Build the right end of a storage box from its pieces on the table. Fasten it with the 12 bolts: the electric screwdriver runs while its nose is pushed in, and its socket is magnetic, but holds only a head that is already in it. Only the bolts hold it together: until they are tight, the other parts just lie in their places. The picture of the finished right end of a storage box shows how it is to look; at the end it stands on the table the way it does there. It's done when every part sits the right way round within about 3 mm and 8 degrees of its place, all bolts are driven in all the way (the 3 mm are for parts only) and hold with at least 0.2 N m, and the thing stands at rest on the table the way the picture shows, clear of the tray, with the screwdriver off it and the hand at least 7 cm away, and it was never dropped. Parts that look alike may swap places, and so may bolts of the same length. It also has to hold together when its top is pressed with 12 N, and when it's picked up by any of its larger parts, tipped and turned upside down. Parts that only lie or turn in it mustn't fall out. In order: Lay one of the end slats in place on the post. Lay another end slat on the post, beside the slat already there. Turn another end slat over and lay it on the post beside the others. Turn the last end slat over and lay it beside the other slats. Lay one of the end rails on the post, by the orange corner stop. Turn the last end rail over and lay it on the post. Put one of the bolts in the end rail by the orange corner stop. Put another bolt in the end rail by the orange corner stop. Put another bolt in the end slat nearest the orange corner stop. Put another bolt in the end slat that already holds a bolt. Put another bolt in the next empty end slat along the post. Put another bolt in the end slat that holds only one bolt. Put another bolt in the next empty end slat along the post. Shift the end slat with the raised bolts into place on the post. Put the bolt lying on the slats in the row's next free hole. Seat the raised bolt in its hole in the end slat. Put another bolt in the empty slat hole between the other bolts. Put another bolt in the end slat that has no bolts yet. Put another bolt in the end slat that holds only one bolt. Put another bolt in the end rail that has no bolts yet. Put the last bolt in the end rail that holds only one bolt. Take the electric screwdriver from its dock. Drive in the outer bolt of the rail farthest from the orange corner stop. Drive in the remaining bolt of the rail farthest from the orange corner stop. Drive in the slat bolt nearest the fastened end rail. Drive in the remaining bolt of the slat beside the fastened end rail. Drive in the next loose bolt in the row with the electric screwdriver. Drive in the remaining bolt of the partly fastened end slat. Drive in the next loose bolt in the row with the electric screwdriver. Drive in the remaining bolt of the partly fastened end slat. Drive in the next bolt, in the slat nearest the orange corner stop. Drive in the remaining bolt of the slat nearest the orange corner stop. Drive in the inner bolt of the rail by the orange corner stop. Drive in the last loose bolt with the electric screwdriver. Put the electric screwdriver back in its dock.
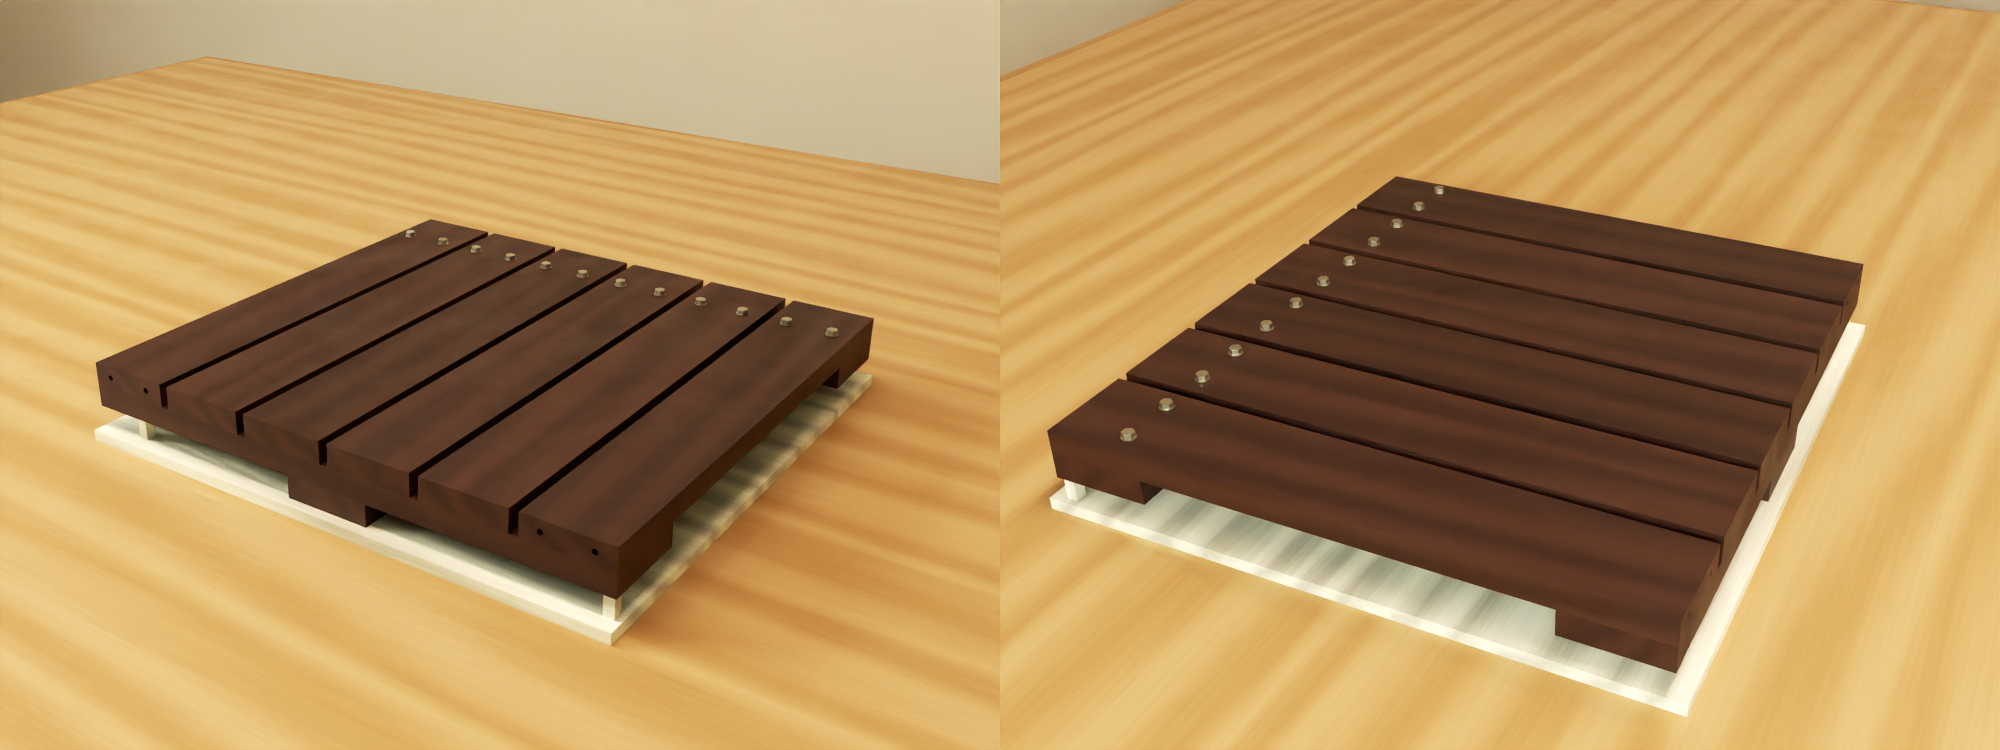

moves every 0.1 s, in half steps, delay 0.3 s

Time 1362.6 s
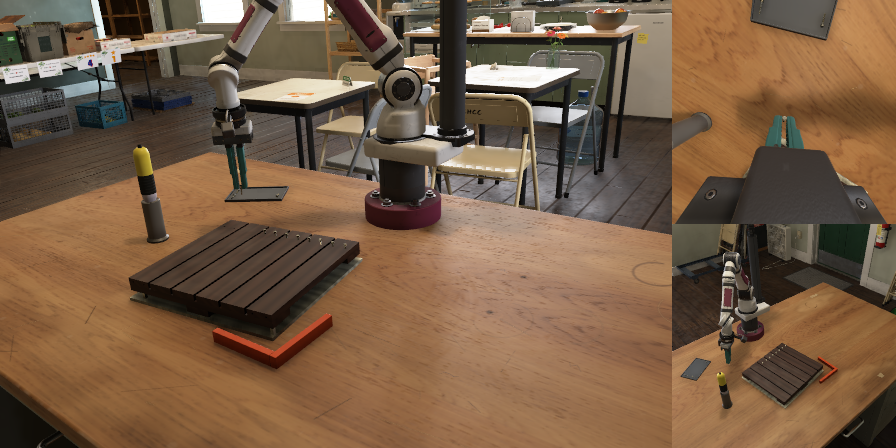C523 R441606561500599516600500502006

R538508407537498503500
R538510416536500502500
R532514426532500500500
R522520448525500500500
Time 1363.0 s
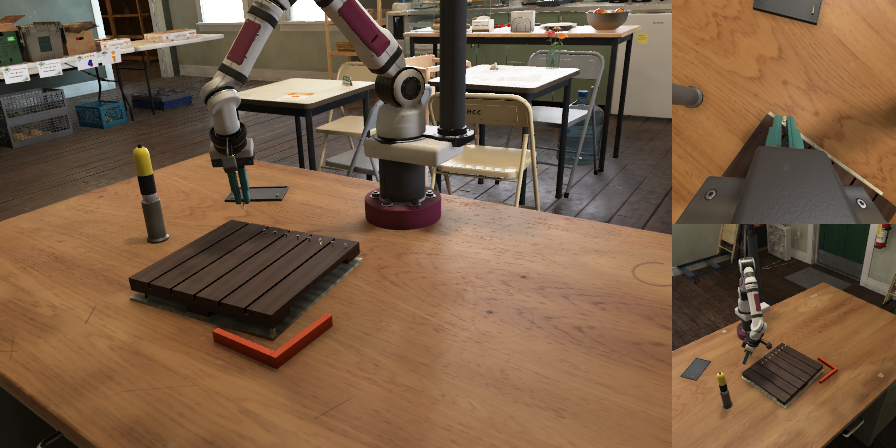C523 R446607541498590543600501504006

R509528475514500499500
R502524497
R499514502500500500500
hold
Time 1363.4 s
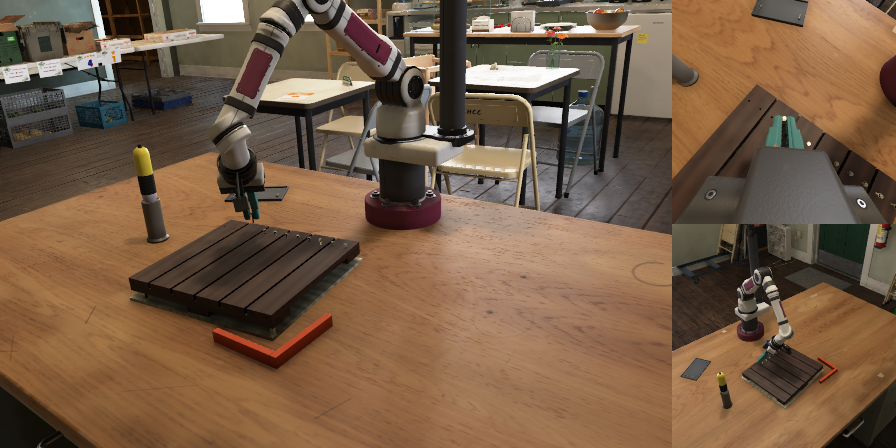C523 R452610528497579561600501505006

hold
hold
hold
hold
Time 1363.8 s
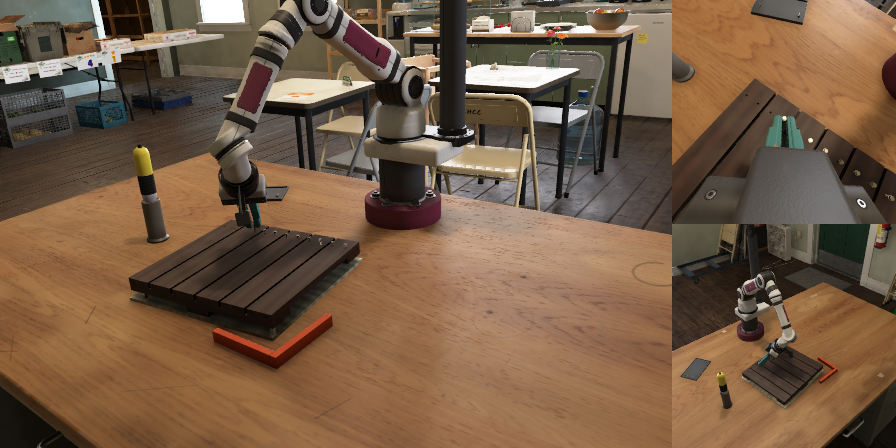C523 R452613528497579562600500504006

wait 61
R498500499
R498502499
R498504499
R498504499
R497504501
R499502502
R501502503
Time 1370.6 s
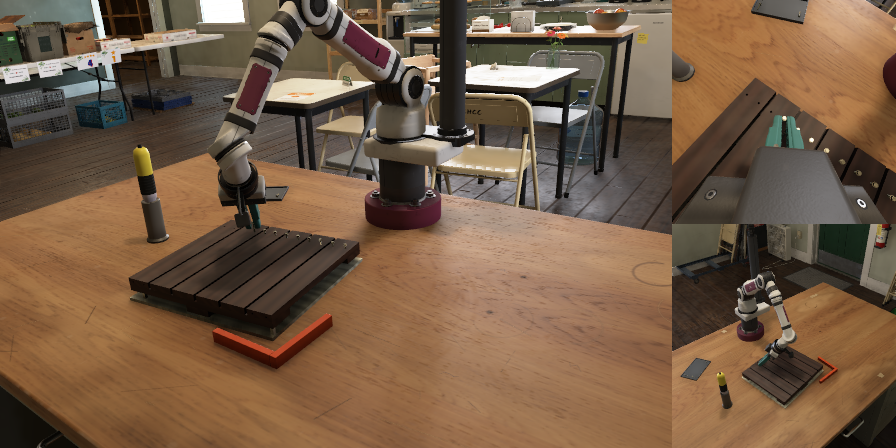C523 R452613528497579562600500504006

hold
R503500499
hold
R501498498
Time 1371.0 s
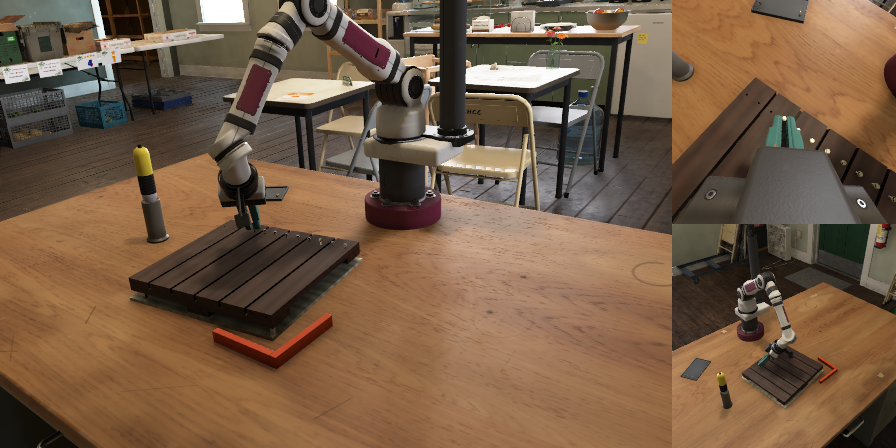C523 R451614528497579561600500505006

R498500499
R497500501
hold
hold
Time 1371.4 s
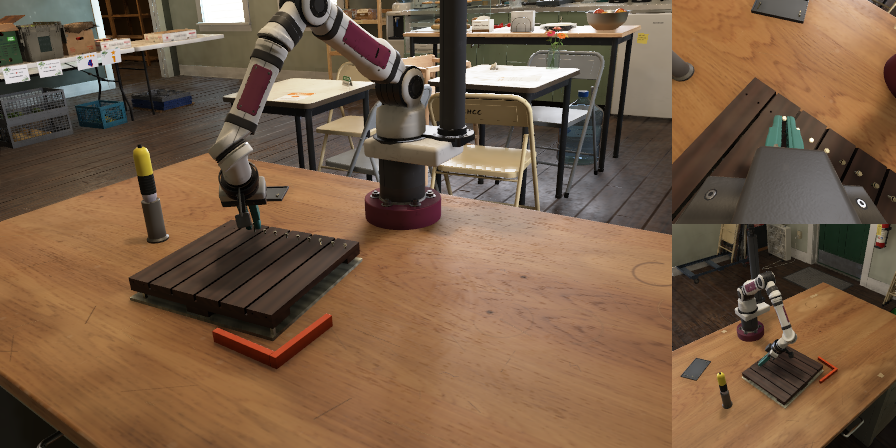C523 R452613528497579562600500504006

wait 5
R500502500
R502504501
R502504501500500500514
R502502501500500500506
hold
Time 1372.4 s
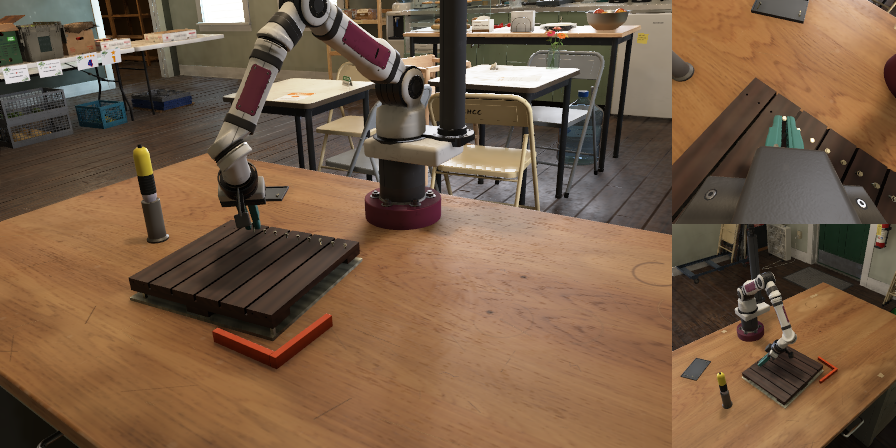C523 R451614528497579562600500504006

hold
hold
hold
hold
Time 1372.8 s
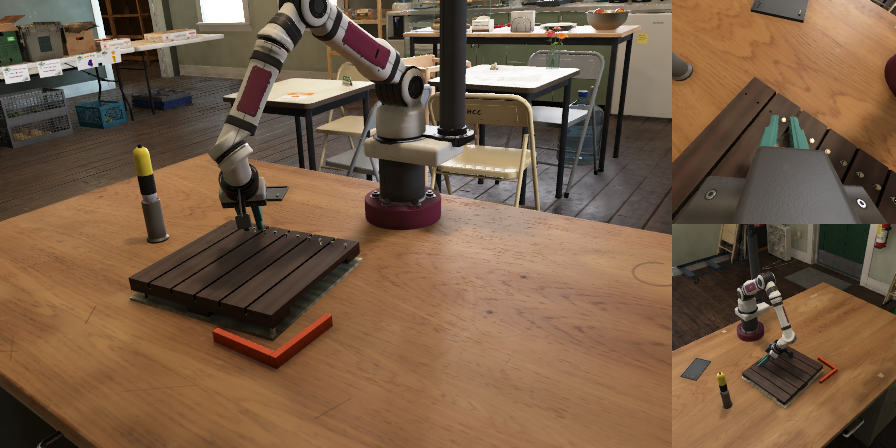C523 R452614528497579562600500505012

hold
hold
hold
hold
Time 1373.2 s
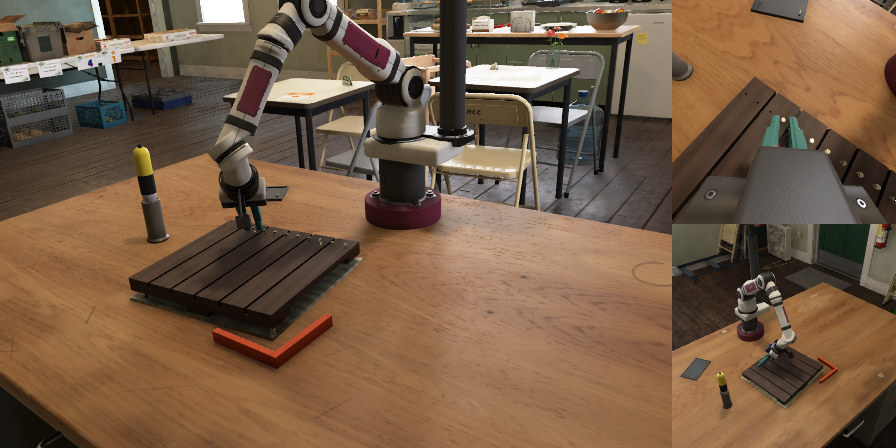C523 R452614528497579562600500504012

hold
hold
hold
hold
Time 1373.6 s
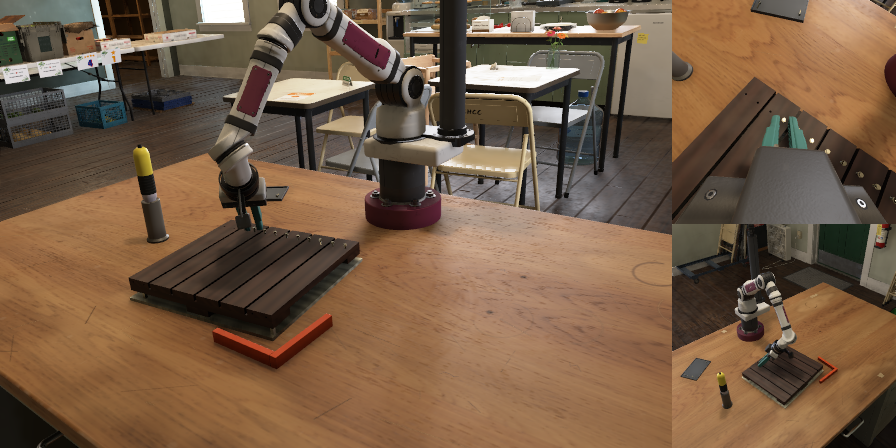C523 R452614528497579562600500504012

hold
hold
hold
hold
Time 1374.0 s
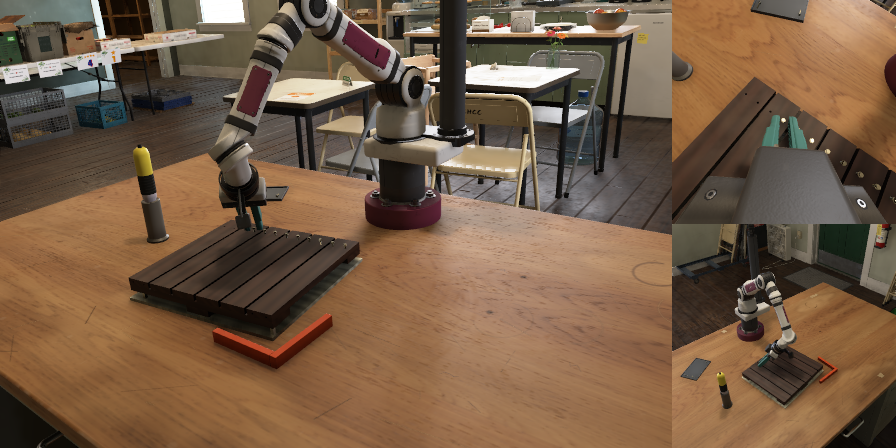C523 R452614528497579562600500504012

hold
hold
hold
hold
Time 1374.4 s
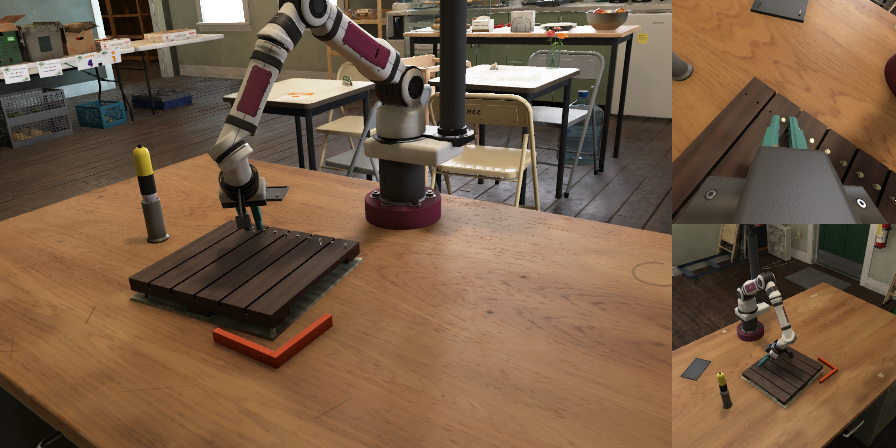C523 R452614528497579562600500504012

hold
hold
hold
hold
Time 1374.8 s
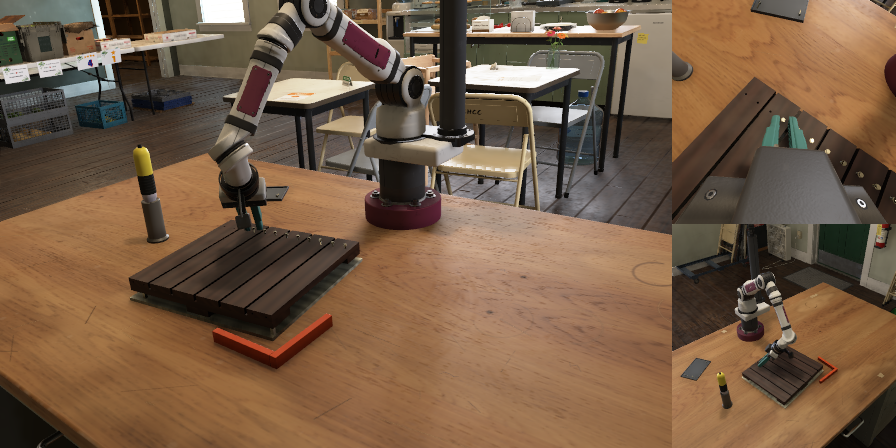C523 R452614528497579562600500504012

hold
hold
hold
hold
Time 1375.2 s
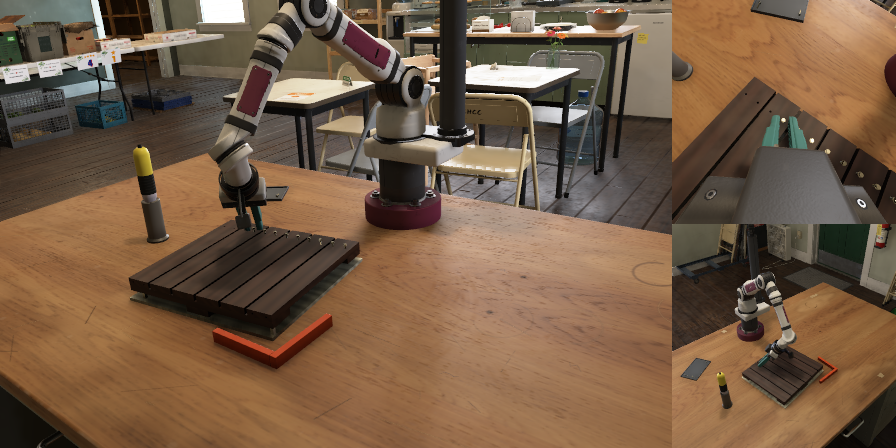C523 R452614528497579562600500504012

hold
hold
hold
hold
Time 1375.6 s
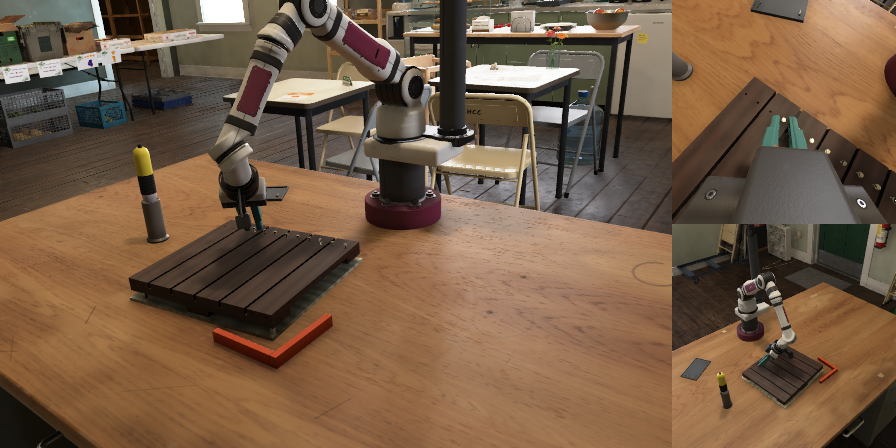C523 R452614528497579562600500504012

hold
hold
hold
hold
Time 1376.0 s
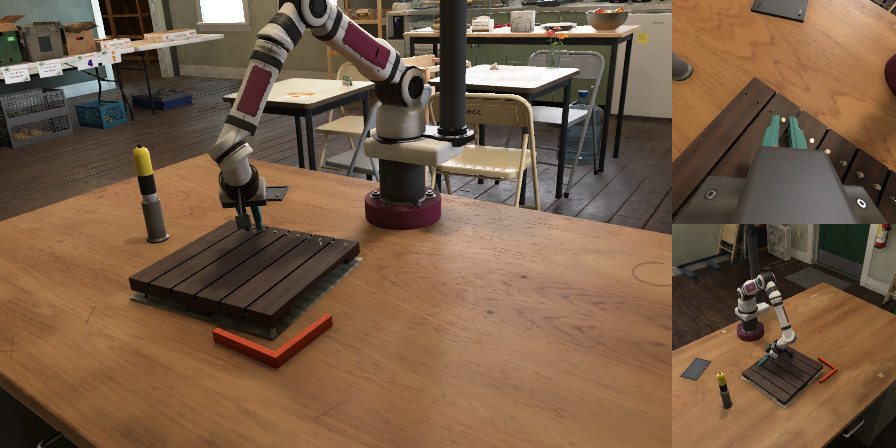C523 R452614528497579562600500504012

hold
hold
hold
hold
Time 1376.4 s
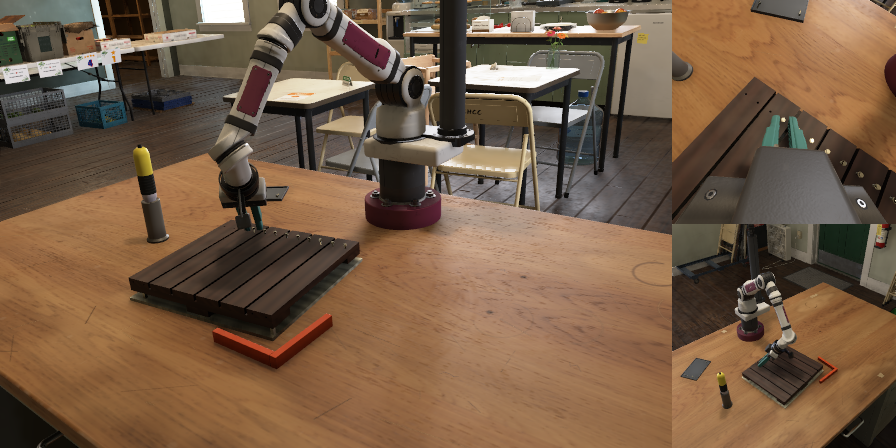C523 R452614528497579562600500504012

hold
hold
hold
hold
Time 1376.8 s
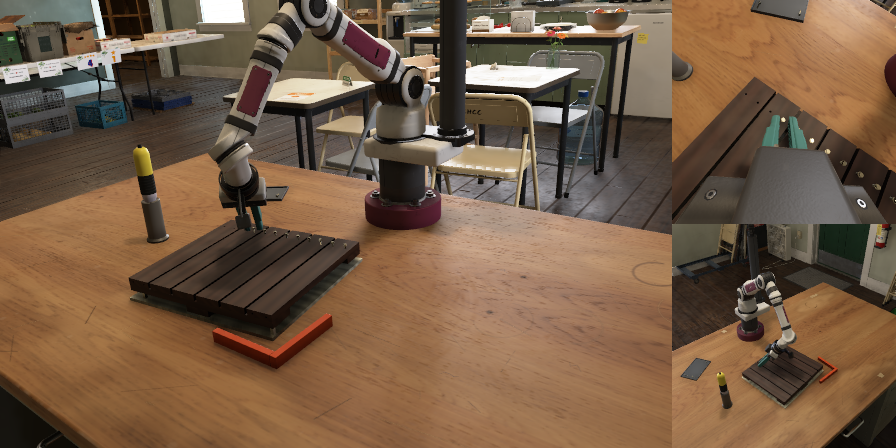C523 R452614528497579562600500504012

hold
hold
hold
hold
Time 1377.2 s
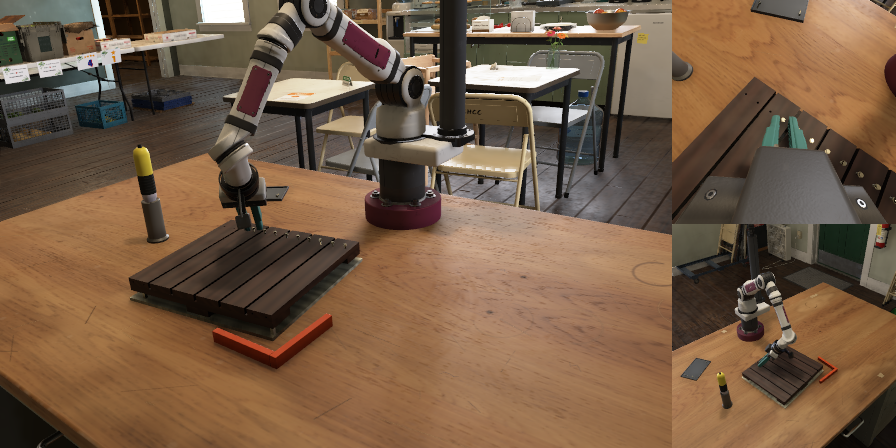C523 R452614528497579562600500504012

hold
hold
hold
hold
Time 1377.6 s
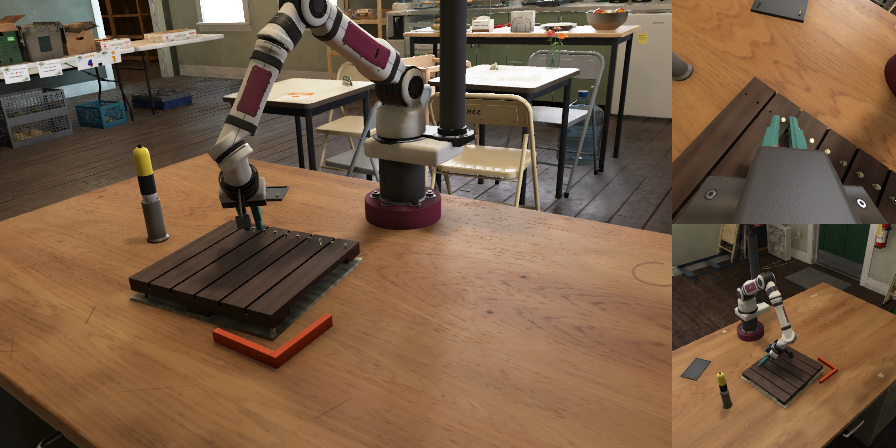C523 R452614528497579562600500504012

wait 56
R500492500
R500478500497500501500
R496470511487504499500
R489472533476508498500
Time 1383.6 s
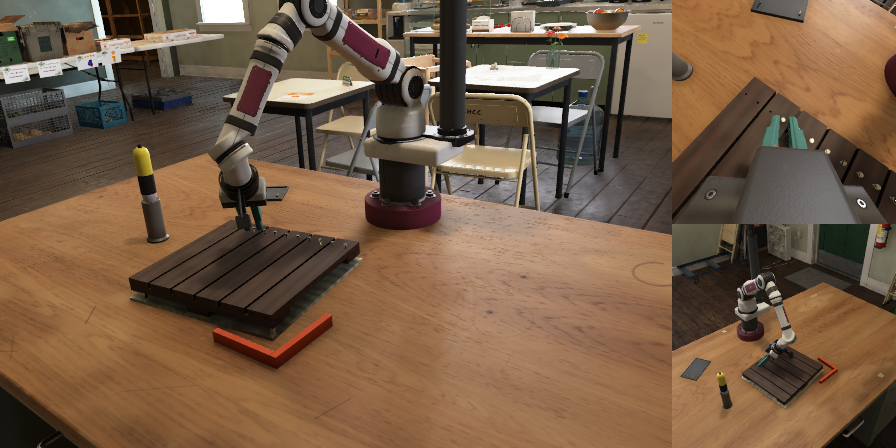C523 R452614528497579562600500504012

R483480555469510499500
R481488572464510498500
R479492578463510500500
R477494579464510503500
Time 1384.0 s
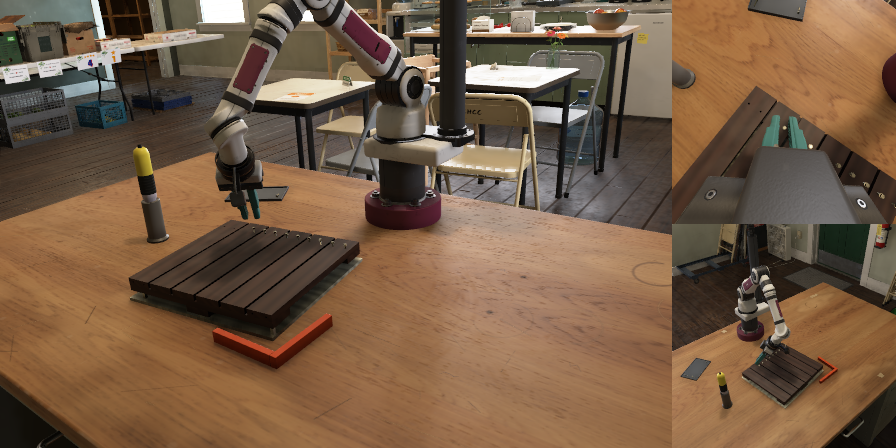C523 R450608534500587549600500500012

R477496579464510503500
R476496580464510503500
R476498580464512503500
R476502580466512504500
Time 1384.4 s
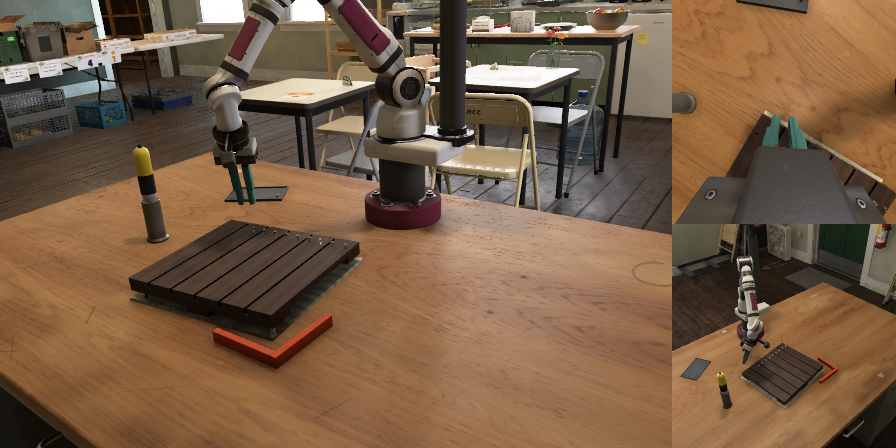C523 R445607550502597524600500493012

R475506578467510507500
R476506576467510507500
R476510576467510507500
R474514575467510507500
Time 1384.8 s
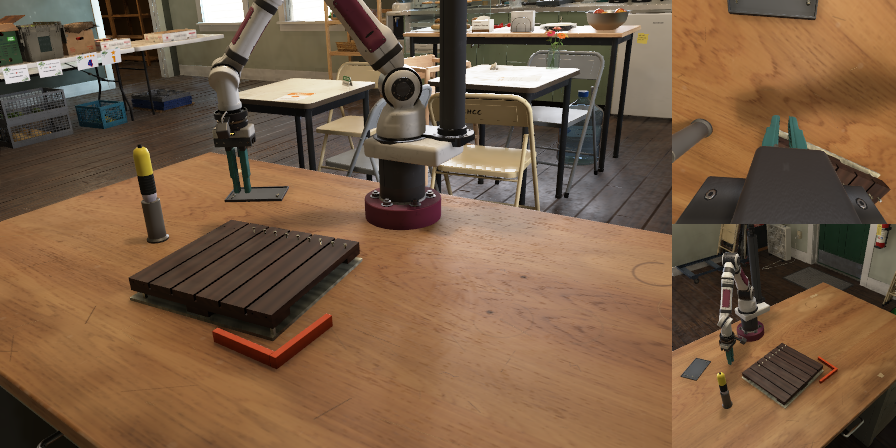C523 R440607566500600498599500485012

R473518577466510508500
R474520579465510510500
R476522580465512510500
R474524579465512510500
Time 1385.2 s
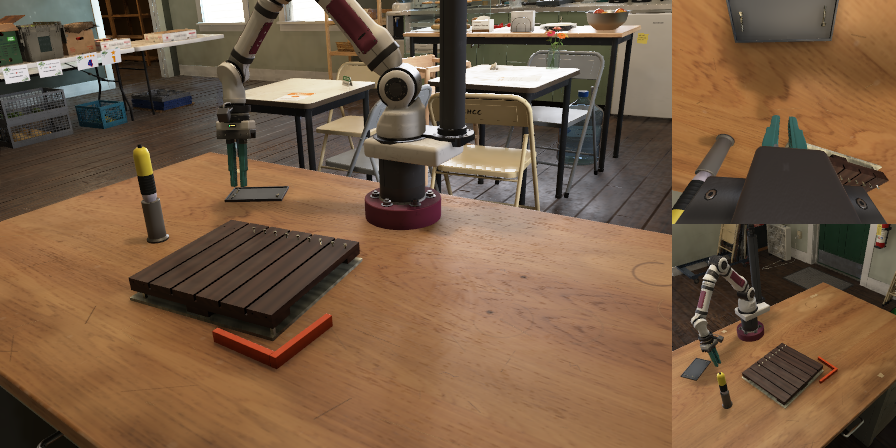C523 R435610582494596473597499478012

R473526581465512510500
R473526581465510513500
R474528570468510512500
R477530558471510511500
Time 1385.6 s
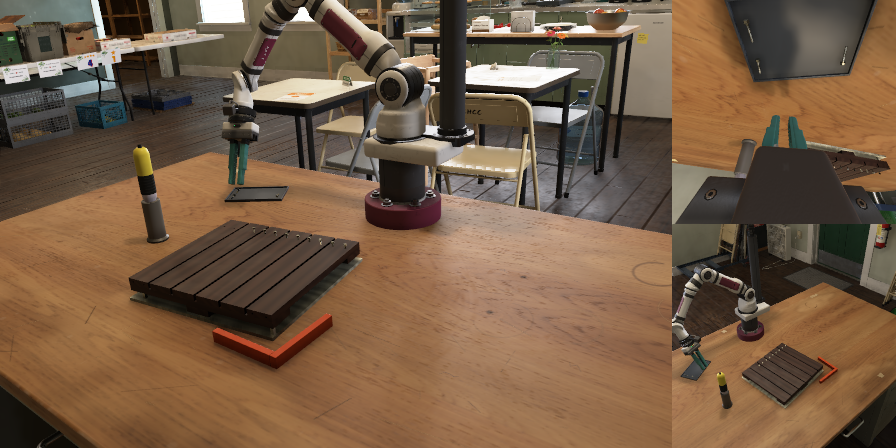C523 R430614599485585450595499470012

R484530537479508509500
R494530515490506506500
R499524502496502503500
hold
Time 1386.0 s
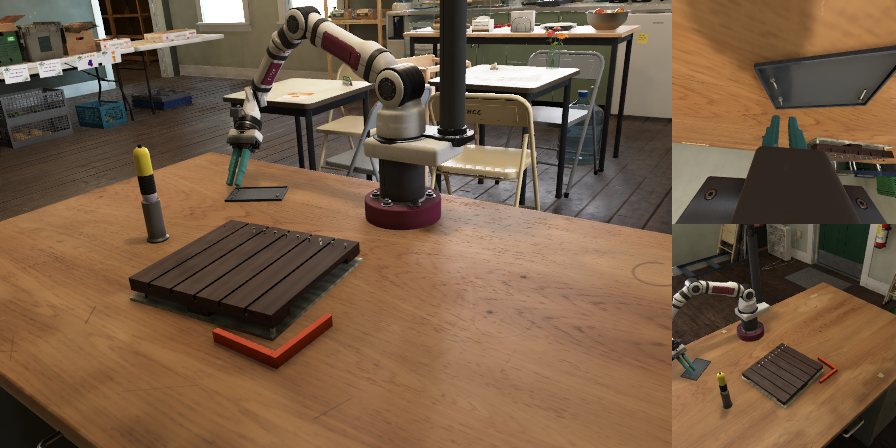C523 R426620611476572435593499465012

R498502499
hold
hold
hold
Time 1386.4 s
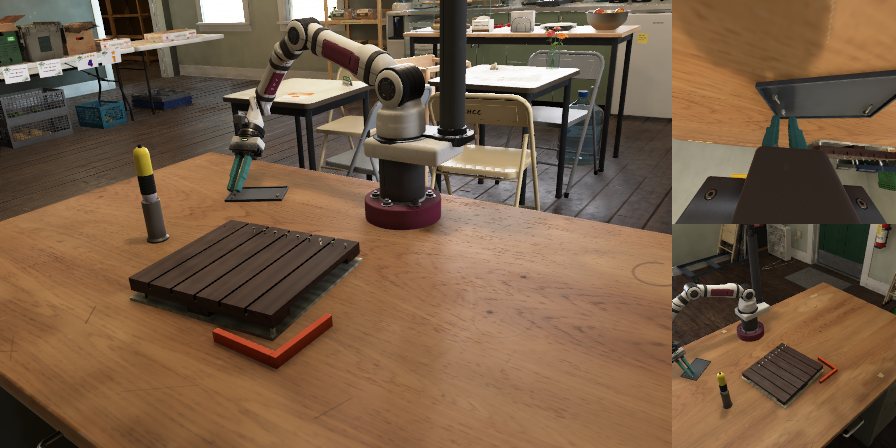C523 R425623611475571434593500464012

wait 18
R499506502500502500500
R497510501500504500500
R501510498
R505506498
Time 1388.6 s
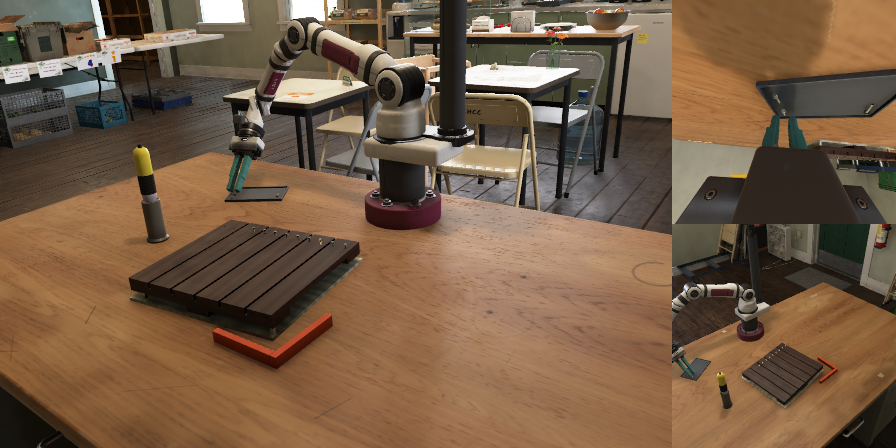C523 R425623611474571434593500463012

R505502498
R504500497
R504500497
hold
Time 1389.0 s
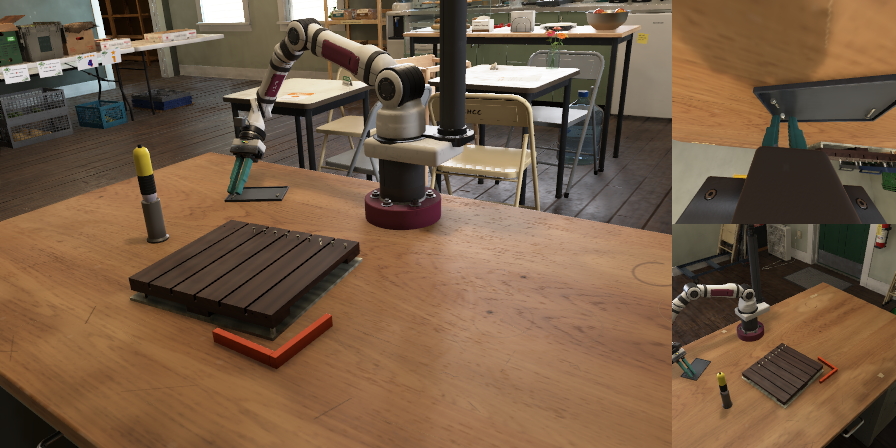C523 R426624611473571434592500462012

hold
hold
hold
hold
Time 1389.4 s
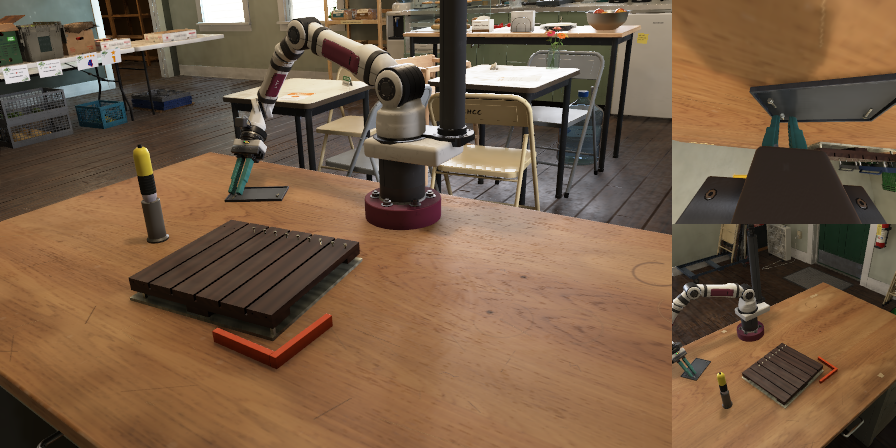C523 R426624611473571434593500462012

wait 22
R500502500
R500504500
R500506500
R499508502
hold
hold
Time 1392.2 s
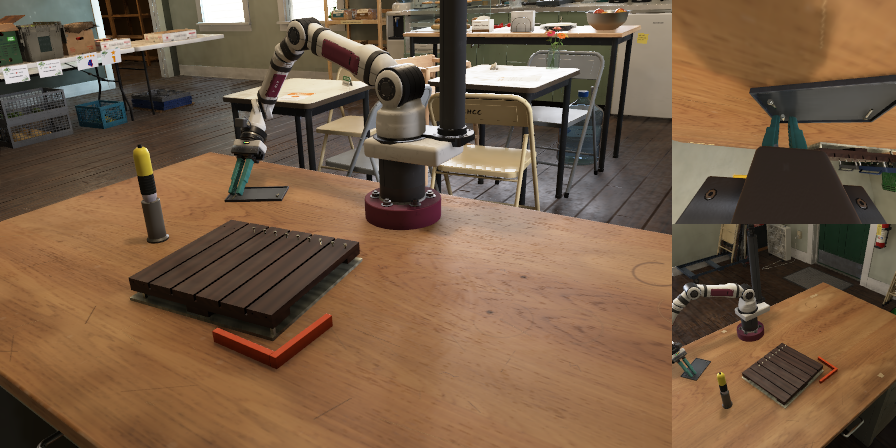C523 R426625611473571434593500462012

hold
R500502500500500500488
hold
hold
hold
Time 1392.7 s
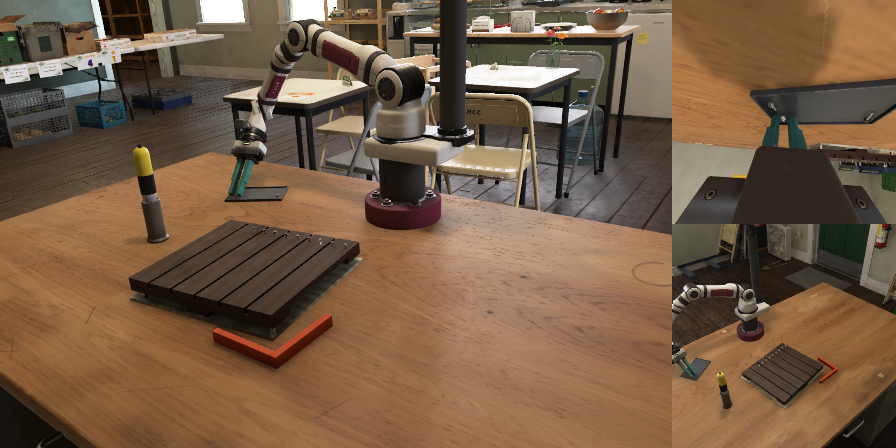C523 R426625611473570434593500462011

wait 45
R503500499
R502490501501500498500
R502478497506500497500
R503466479517500494500
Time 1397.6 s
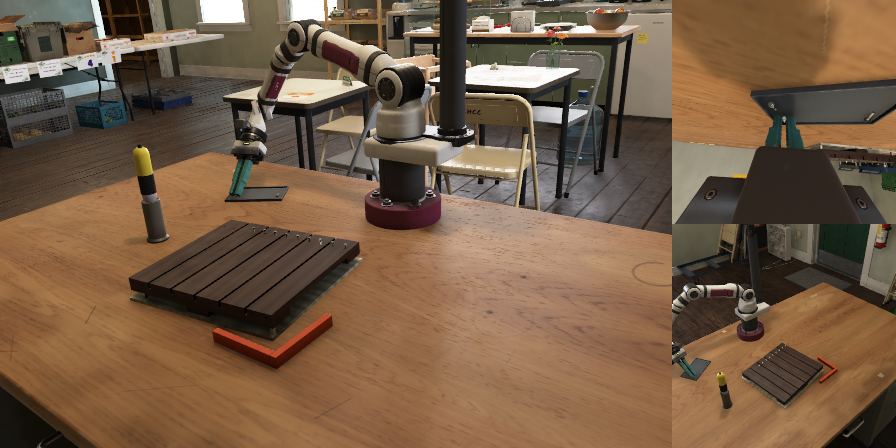C523 R426625611473570434593500462006

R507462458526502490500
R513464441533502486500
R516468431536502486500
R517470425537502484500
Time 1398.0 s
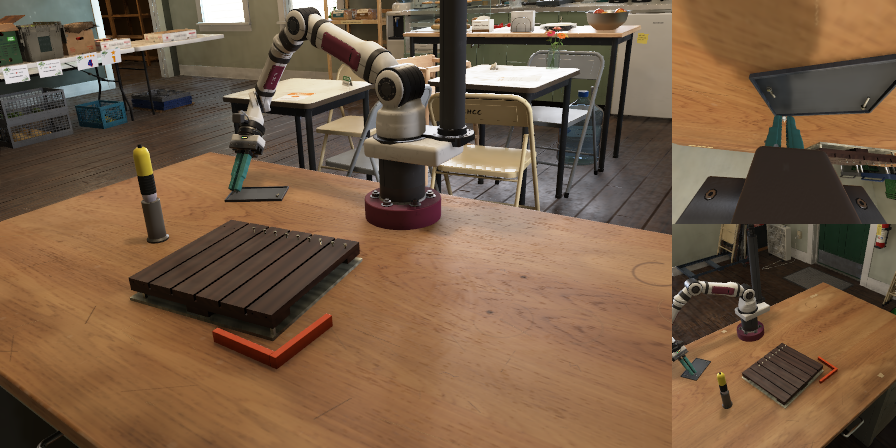C523 R427620607475578443592500461006

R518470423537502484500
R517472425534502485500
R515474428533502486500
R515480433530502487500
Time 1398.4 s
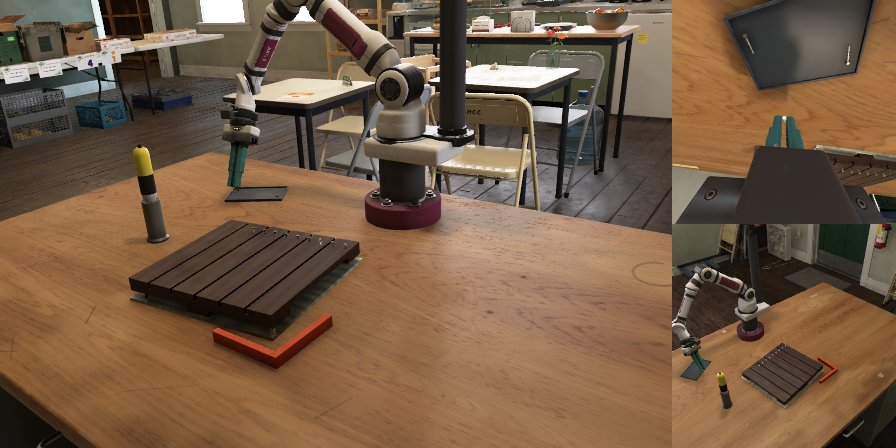C523 R430613592483593466591501459006

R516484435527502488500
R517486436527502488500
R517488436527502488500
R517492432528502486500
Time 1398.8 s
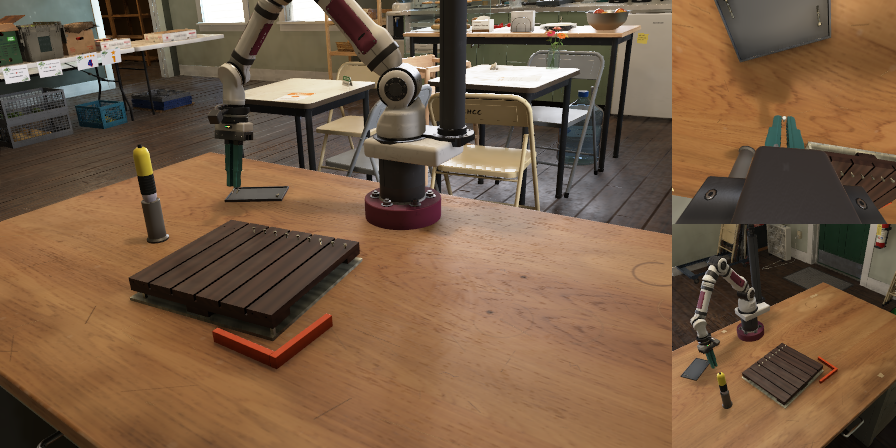C523 R433609578492599488591503458006

R519494426531504485500
R519496421534504485500
R521500418536506486500
R522502416534506485500
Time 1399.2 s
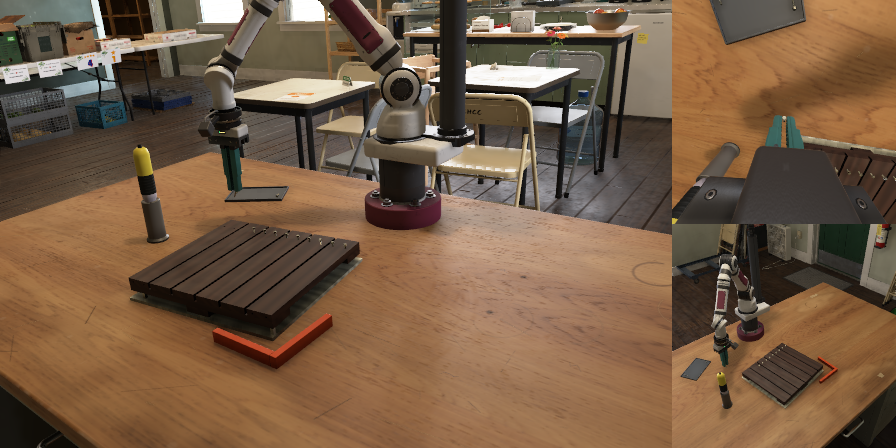C523 R437607564501600510591503458006

R522504416534504485500
R521506418535504483500
R519508421535506483500
R517512429532506484500
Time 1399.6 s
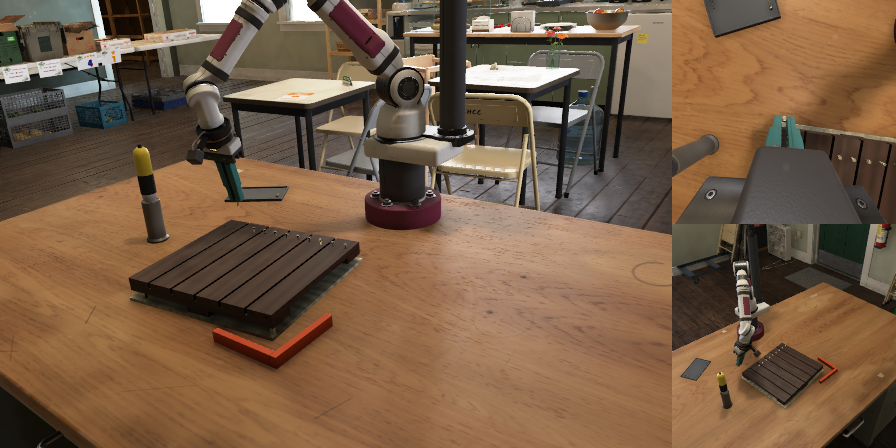C523 R441607547512593535590505456006

R515518444526504487500
R510524469517502491500
R505526491
R502518501501502498500
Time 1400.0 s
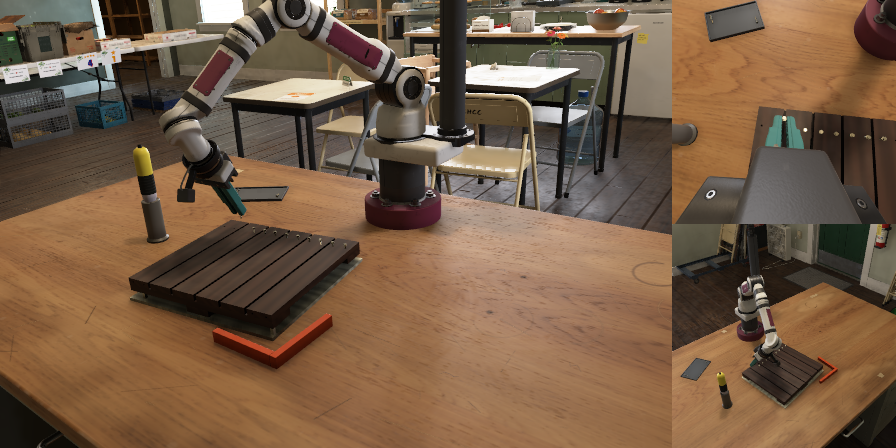C523 R445609533522580555589506455006

hold
hold
hold
hold
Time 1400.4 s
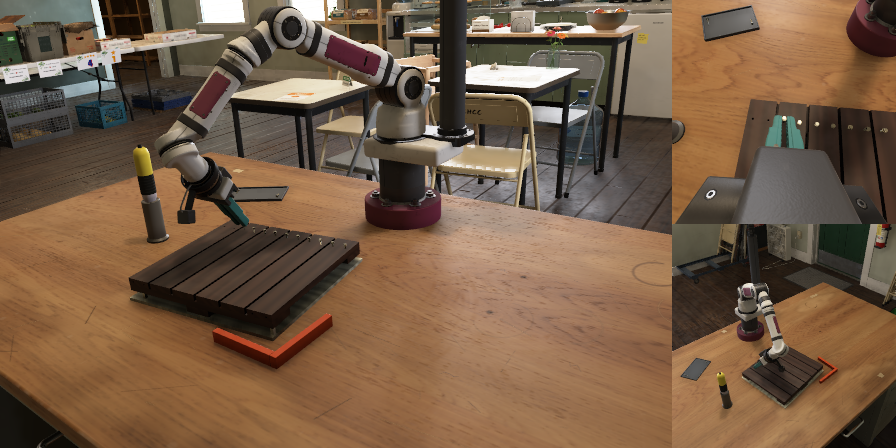C523 R446612531525578557589506454006

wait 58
R498502499
R498504499
R498504499
R499504502
R498504503
hold
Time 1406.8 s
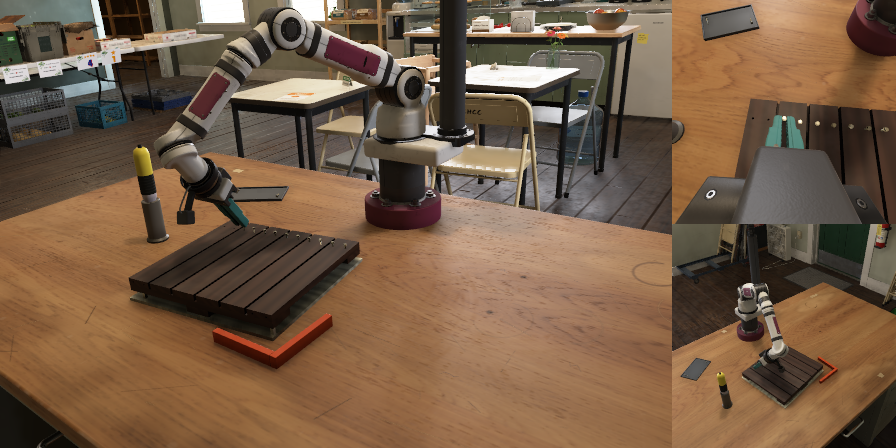C523 R445613531525578557589506454006

R501500503
hold
R502500501
R501500498
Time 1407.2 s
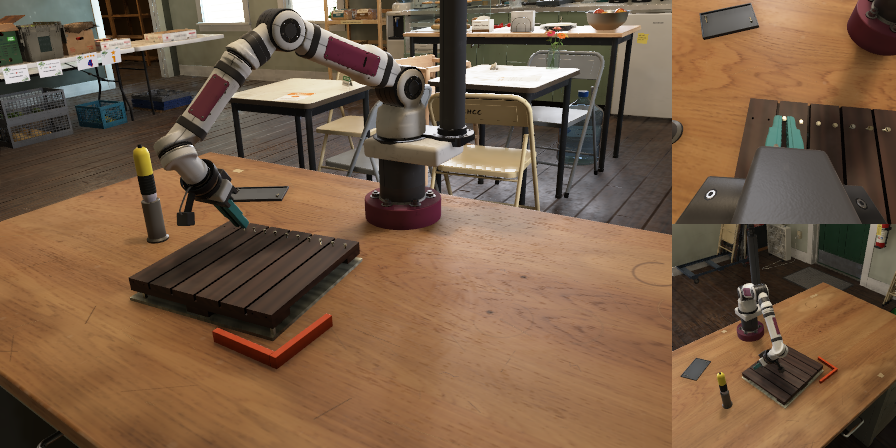C523 R445613532525578557588505454006

hold
R498500499
hold
R499502502
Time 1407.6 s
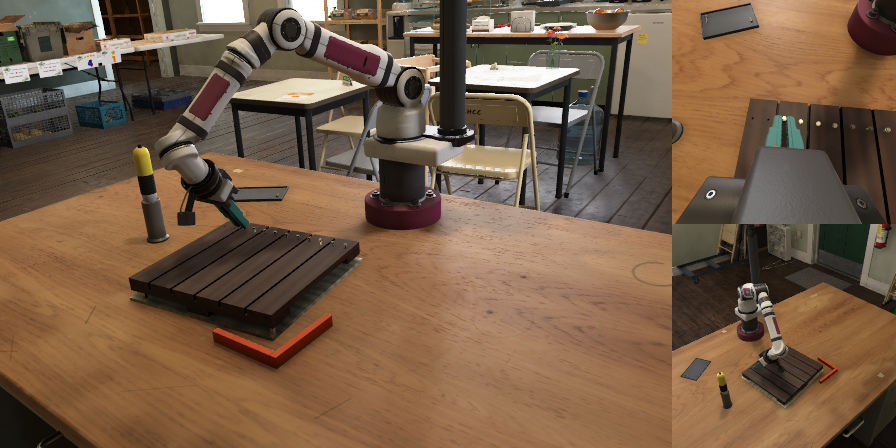C523 R446613532525578557589506454006

hold
hold
hold
hold
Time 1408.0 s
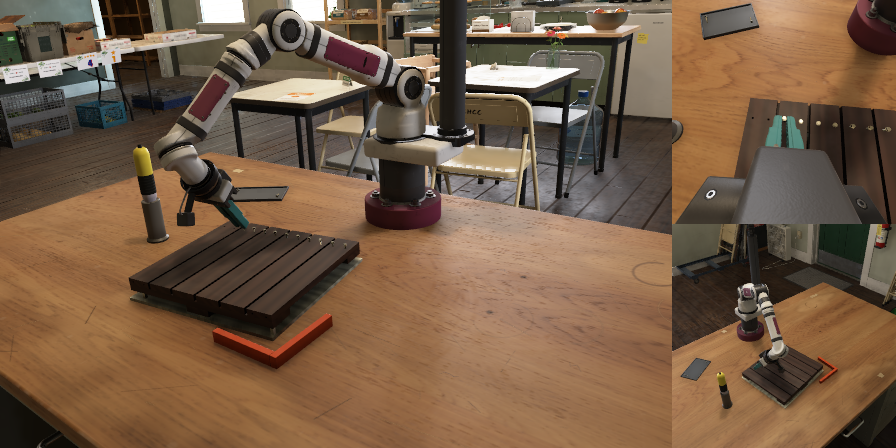C523 R445614532525578557589506454006

hold
hold
hold
R500502500
